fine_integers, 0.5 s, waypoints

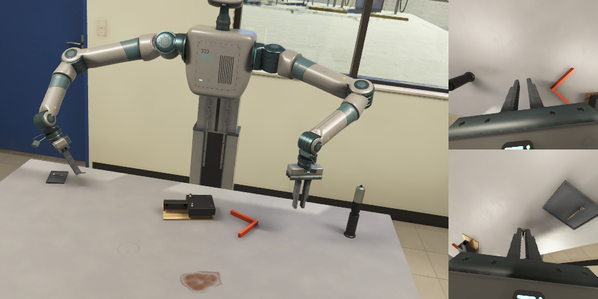R 402 -536 70, -8 49 -87, -79 -56 -24, 11. L 538 424 149, 0 0 -100, 38 -92 0, 21. Camera 2166 275 1020, -92 -9 -39, -14 99 10
40245,-53619,6960,-24256,11609,4080,1053,53843,42366,14895,30807,6143,-3,2058

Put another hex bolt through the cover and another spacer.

42611,-38309,8566,-24684,3548,2081,0,53832,42351,14907,30800,6136,-2,2058
